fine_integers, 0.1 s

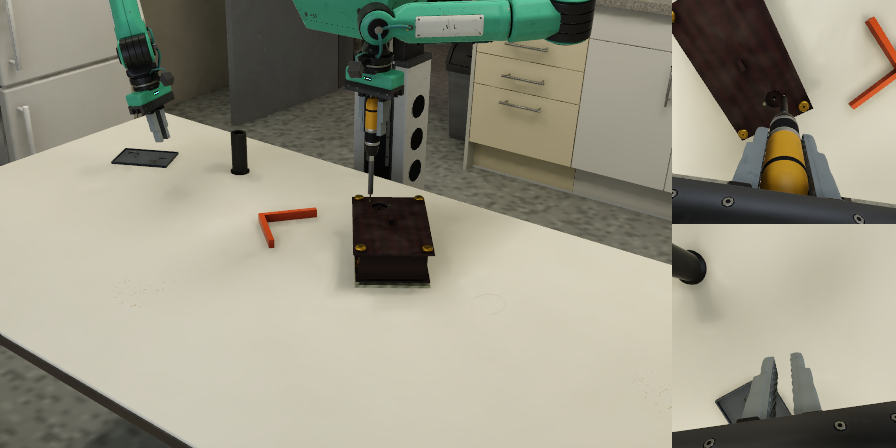R 517 -245 110, -8 21 -97, 99 12 -5, 14. L 476 345 256, 0 0 -100, 0 -100 0, 30. Base. Camera 1821 1258 860, -71 -53 -45, -60 80 1
51651,-24506,11039,-19578,-21881,-1594,1366,47555,34487,25620,31370,-6,48,2990,0,0,0

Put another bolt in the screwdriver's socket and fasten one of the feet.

50079,-29151,9126,-20708,-22523,-622,1366,47605,34473,25785,31355,2,44,2001,-1,-10,0
